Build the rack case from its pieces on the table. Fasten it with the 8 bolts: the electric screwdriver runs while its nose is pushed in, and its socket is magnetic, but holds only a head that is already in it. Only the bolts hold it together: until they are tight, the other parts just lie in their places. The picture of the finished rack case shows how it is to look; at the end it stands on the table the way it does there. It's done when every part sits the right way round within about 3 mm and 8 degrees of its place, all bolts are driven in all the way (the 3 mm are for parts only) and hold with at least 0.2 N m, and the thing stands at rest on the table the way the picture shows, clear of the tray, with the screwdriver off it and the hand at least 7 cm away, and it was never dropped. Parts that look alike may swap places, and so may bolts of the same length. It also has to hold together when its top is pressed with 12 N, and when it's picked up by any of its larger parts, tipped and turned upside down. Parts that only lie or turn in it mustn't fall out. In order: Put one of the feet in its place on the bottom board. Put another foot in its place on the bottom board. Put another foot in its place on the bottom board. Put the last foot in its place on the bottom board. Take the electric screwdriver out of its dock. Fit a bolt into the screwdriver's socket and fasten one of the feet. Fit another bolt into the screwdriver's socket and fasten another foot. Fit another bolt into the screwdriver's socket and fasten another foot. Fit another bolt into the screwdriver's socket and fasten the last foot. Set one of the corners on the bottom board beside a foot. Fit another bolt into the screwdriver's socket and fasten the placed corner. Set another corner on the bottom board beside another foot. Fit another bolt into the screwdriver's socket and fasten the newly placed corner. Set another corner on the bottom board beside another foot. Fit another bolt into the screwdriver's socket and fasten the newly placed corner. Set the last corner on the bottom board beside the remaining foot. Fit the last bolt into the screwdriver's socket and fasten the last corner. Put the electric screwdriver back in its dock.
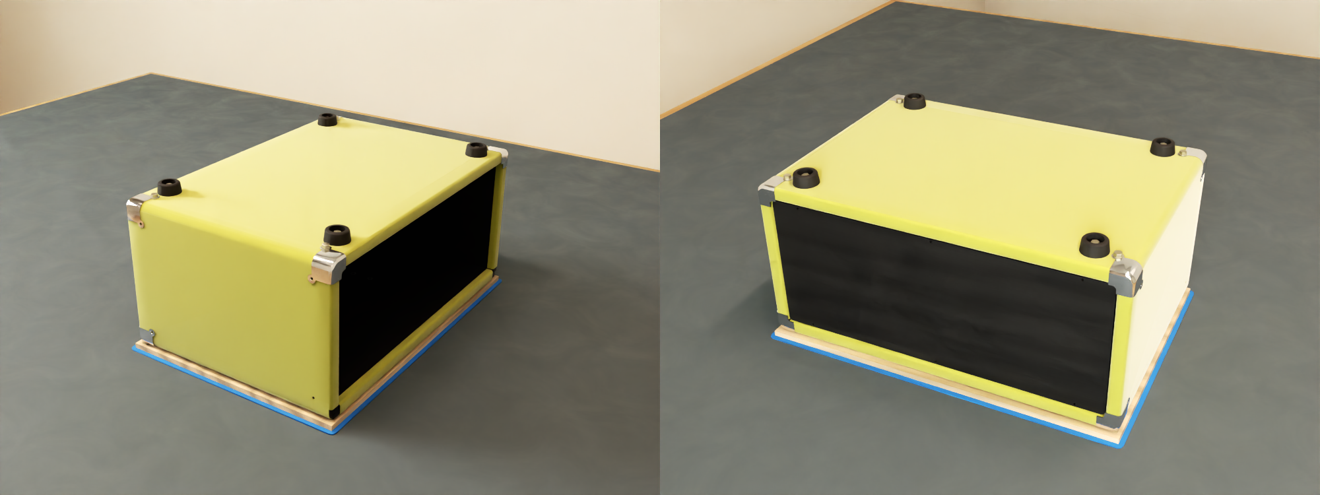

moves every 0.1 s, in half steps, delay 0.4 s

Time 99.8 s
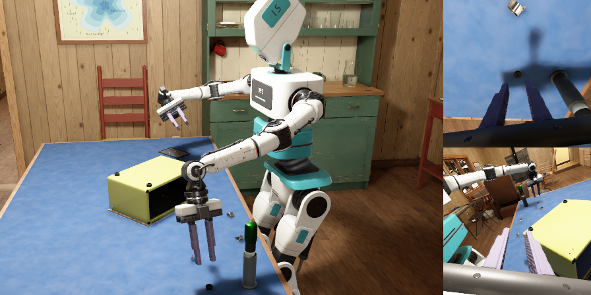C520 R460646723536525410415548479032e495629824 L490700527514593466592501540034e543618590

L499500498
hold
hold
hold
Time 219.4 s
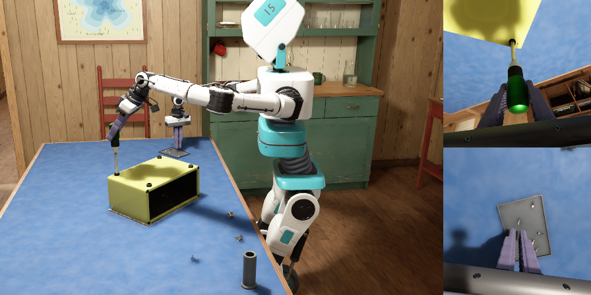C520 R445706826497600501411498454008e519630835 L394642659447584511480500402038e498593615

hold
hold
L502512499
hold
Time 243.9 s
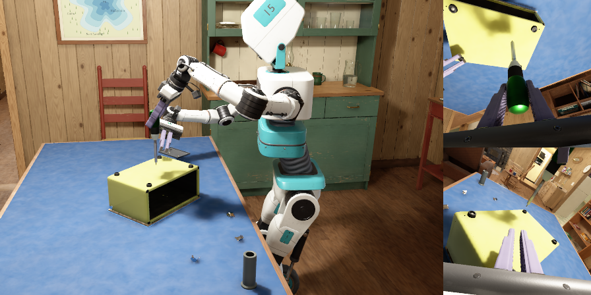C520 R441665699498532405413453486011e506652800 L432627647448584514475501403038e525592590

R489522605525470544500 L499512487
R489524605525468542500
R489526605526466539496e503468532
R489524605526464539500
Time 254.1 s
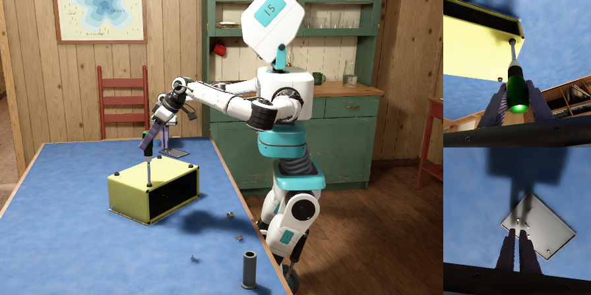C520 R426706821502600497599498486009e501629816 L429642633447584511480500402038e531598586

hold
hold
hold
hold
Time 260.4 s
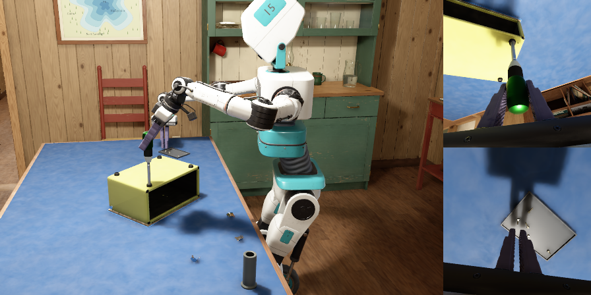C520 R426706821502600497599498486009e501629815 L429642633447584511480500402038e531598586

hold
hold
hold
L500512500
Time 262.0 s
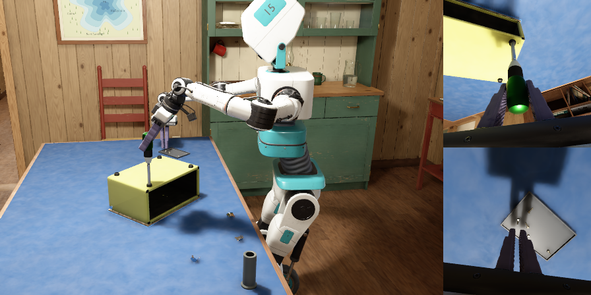C520 R426706821502600497599498486009e501629815 L429643633447584511480500402038e530598586

hold
hold
hold
hold
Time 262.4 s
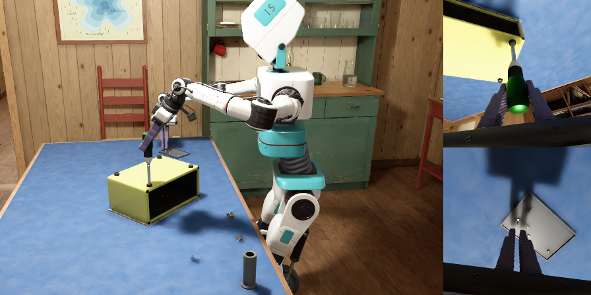C520 R426706821502600497599498486009e501629815 L429643633447584511481500402038e530598586

hold
hold
hold
hold
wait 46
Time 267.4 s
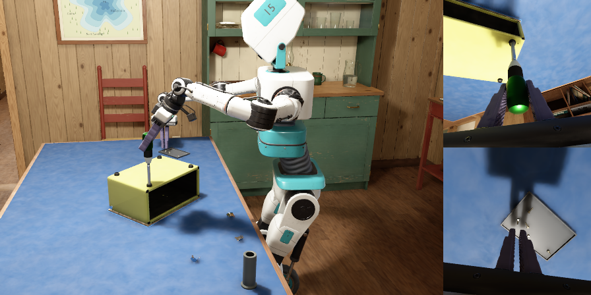C520 R426706821502600497599498486009e501629815 L429643633447584511480500402038e530598586

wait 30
R500502500502500499503
R499504503502498499503 L500508500
R499506503500496500503 L500504500
R501510506500492500503 L500498500
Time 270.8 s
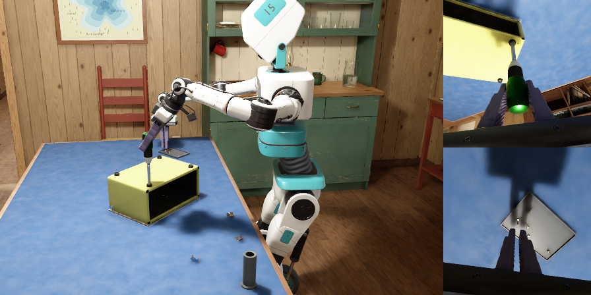C520 R426706821502600497599498486009e501629815 L429643633447584511480500402038e530598586

R502516510500490500497 L502492499
R500518511500490500500 L502480499
R500518509500490500500 L502462499
R500514504 L501454502
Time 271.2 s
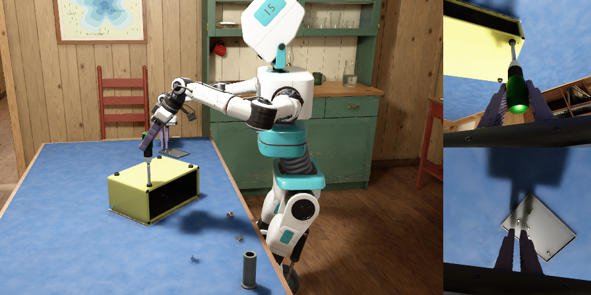C520 R426707822502600497599498489012e501629814 L429642633447584511480500402038e530598586

R502514504500498500500 L501458502
R501512502 L501466502
R498506501 L500476500
R498504501 L499486498
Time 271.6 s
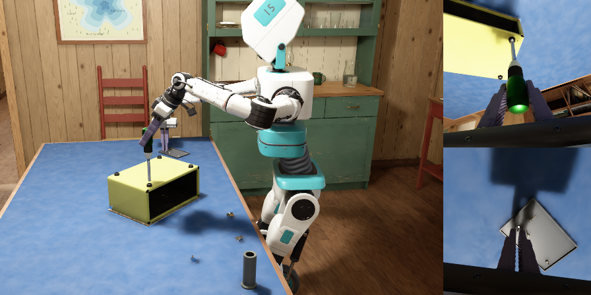C520 R426711823502600497600498495006e499629810 L429636633448584511480501402038e530596587

hold
hold
R502504499500500500497
hold
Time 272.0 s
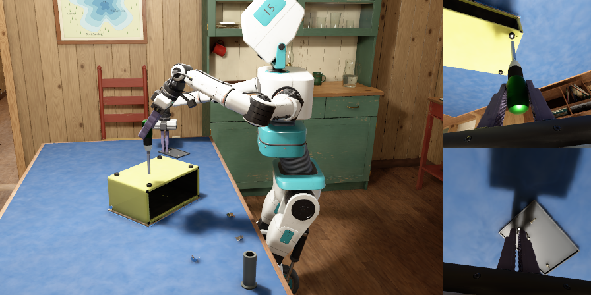C520 R426712824502600497600498496006e497629808 L429631633448584511480501402038e529594587

hold
R502502499500500500505
R503502501500500500505
hold
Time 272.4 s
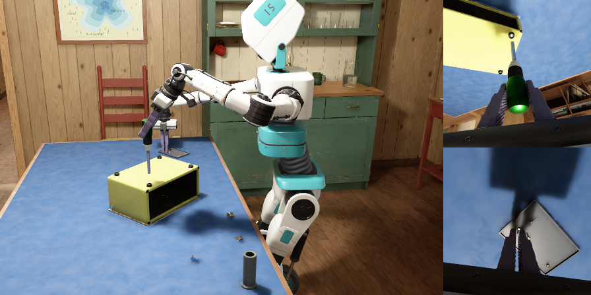C520 R426712824502600497600498496006e498629809 L429631633447584511480501402038e529594587

hold
R500502500
hold
hold
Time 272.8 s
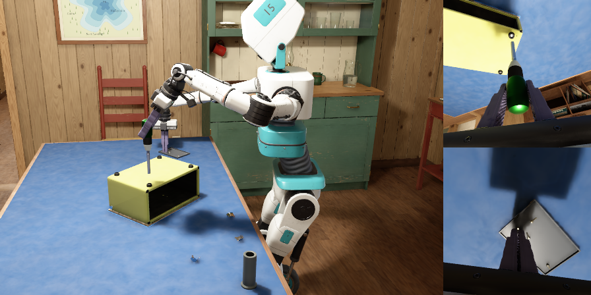C520 R426712824502600497600498496002e498630810 L429631633447584511480501402038e529594587

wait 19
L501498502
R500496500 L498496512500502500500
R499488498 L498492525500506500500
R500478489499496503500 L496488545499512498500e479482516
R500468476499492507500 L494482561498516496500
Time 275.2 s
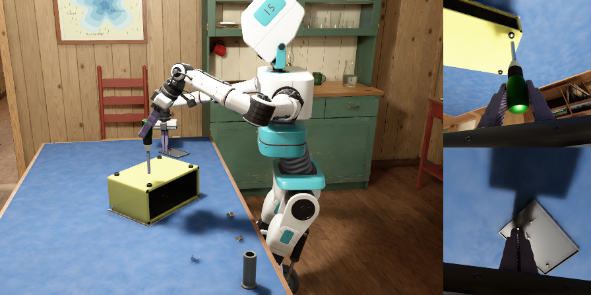C520 R426712824502600497600498496002e498629809 L429631633447584511480501402038e529594587

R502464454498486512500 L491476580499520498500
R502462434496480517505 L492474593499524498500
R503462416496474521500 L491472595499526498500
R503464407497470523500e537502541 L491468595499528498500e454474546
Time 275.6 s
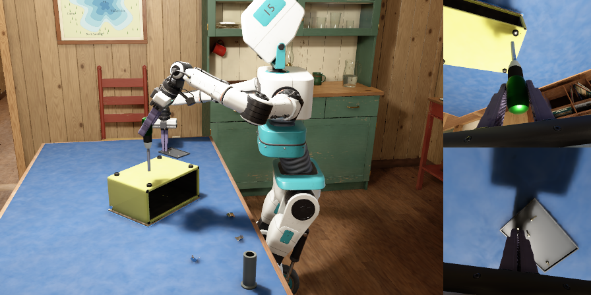C520 R426709822500600498600500498002e503630817 L428629640449585514473500404038e524591591

R505464402498468525500 L492470597499530498500
R505464400499466527500 L490470598500530500500
R505464402502466530500 L490472598501530502500
R506464404505468531500 L490474598503532501500e461484556
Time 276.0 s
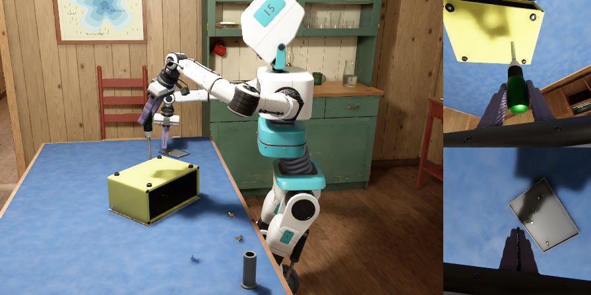C520 R427700806487599496598514514002e512632828 L426623661455586523456500410038e513586600

R508464403505468531500 L492480597503536503500
R506460404506468530500 L493488595503538503500
R505460402509468531500 L495502583503536503500
R505462402512468534500 L495510570504532505500
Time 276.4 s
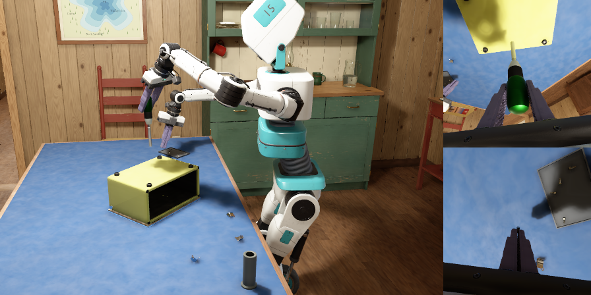C520 R429692785467594492586533538002e517633832 L425618683462587532436501423038e503583613

R506462404515470535500 L498514545504524505500e484510522
R504462404516470537500 L500514524503516503500
R504460404519470538500 L500508511501508502500
R504462403520472537500 L500502504
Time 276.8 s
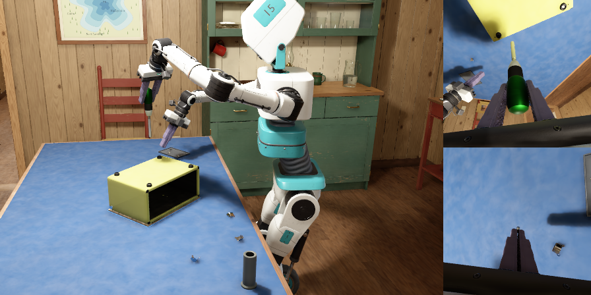C520 R431684764448585488564548559002e516635830 L424617703471585544417501444038e496585624

R504462403524474540500 L500498500500500500500
R504462403525474544500
R499460402528474545500
R495462404532478545500
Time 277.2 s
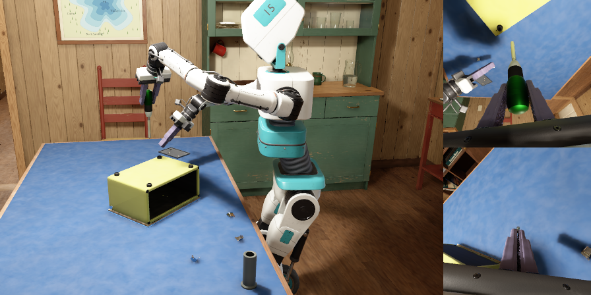C520 R433676743429569484534553578002e510638822 L424619708475584548412500453038e495586625

R489468409536480548500
R486474417537482549500
R483482431533486547500
R480488448530490539500
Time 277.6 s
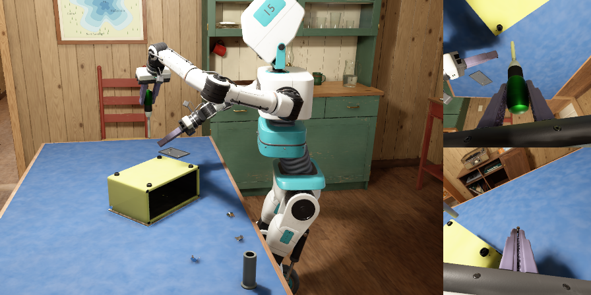C520 R433668721414547481502541591002e503641808 L424619708475584548412500453038e495586625

R481496467523492527500
R487500480514496518500
R492502491507498510500
hold
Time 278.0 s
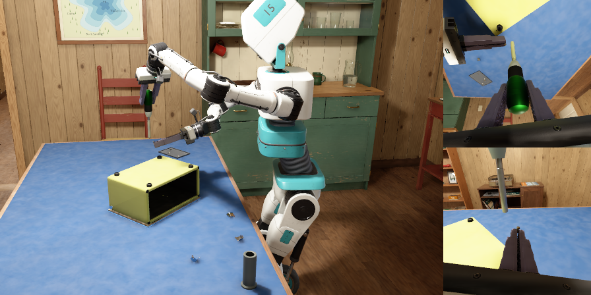C520 R430664704404520479481512598002e498643794 L424619708475584548412500453038e495586625

R501500502
hold
hold
hold
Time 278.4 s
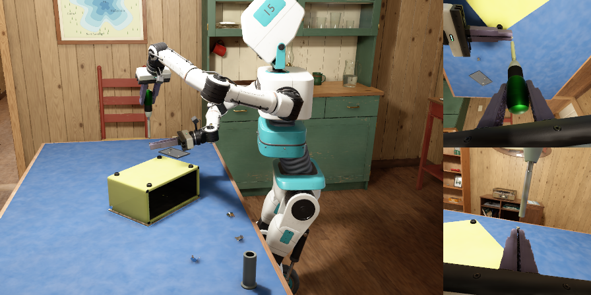C520 R427665700403510478478500598002e498643791 L424619708475584548412500453038e495586625

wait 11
L502504499
L501512497
L501518497
L501522497
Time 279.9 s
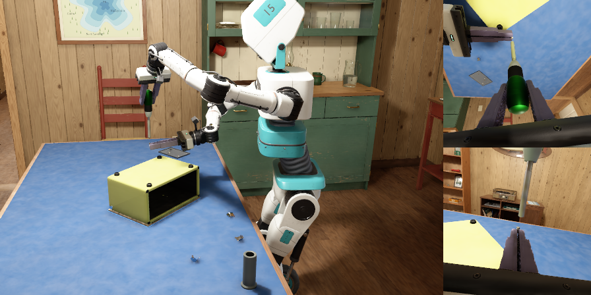C520 R427665701403510478478500598002e498643791 L424619708475584548412500453038e495586625

L502520499
L502514499
L502510499
L502508499
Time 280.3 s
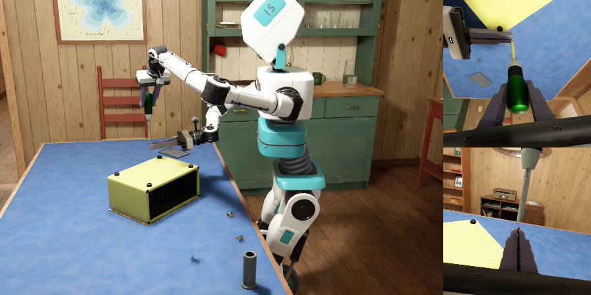C520 R427665701403510478478500598002e498643791 L424623708475584548412500453038e495588624

L502510499
L500512500
L500512500
L500510500
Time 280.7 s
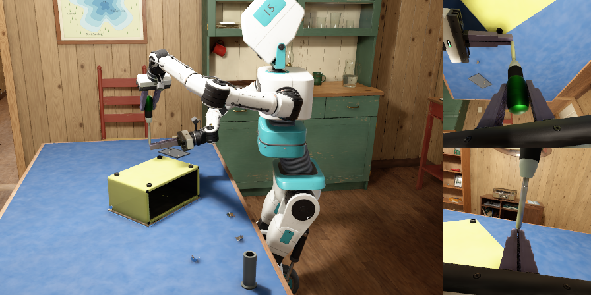C520 R428665701403511478478500598002e498643791 L424626708474584548412500453038e495589623

hold
L502508499
hold
hold
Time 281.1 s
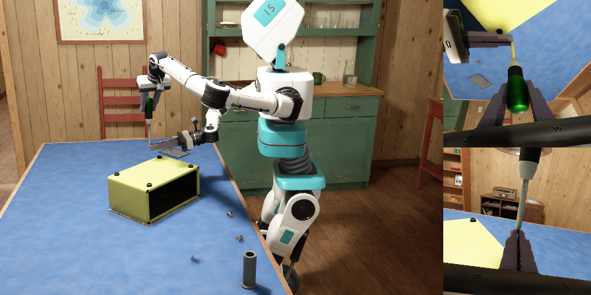C520 R427665701403511478478500598002e498643791 L424627708474584548412500453038e495590622

hold
R500494500
hold
hold
hold
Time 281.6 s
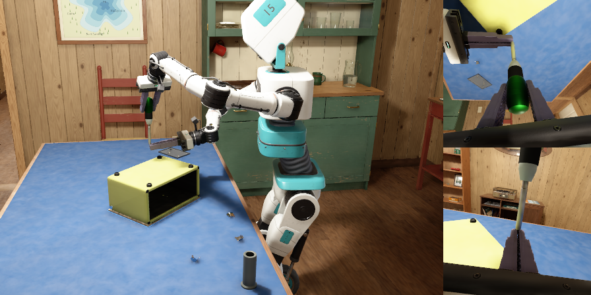C520 R428665701403511478478500598002e498643791 L424627707474584548412500453038e495590622

hold
hold
hold
hold
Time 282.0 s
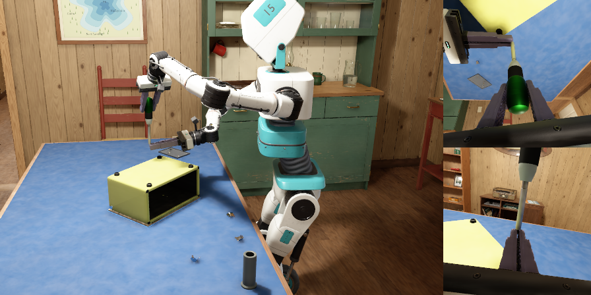C520 R427665701403511478478500598003e498643791 L424627708474584548412500453038e495590622

R500496500501500502514
R499496498501500502513
R499496498 L502508499
hold
